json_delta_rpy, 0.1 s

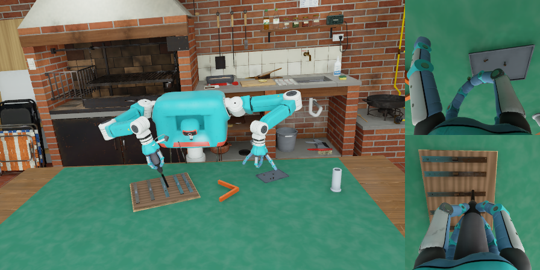R 500 -96 927, -6 26 -96, 92 -35 -15, 23, tips 0 -17 123, 17 0 123, 0 19 122, -19 0 123. L 324 393 827, 0 -1 -100, -92 40 -1, 0, tips 0 5 111, 87 0 115, 0 -6 111, -87 0 116. Base. Camera 1813 335 1543, -93 -14 -33, -13 99 -7

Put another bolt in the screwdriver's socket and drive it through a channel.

{"right": {"position": {"x": 5.7, "y": -10.5, "z": -7.2}, "rotation": {"roll": 7.8, "pitch": 1.1, "yaw": 0.2}, "grip": 0.06, "thumb": {"thumb_x": 0.0, "thumb_y": 1.0, "thumb_z": 0.0}, "ring": {"ring_x": 0.0, "ring_y": 0.0, "ring_z": 1.0}}, "left": {"position": {"x": 11.6, "y": -22.1, "z": 1.0}, "rotation": {"roll": -0.3, "pitch": 0.0, "yaw": 3.0}}}
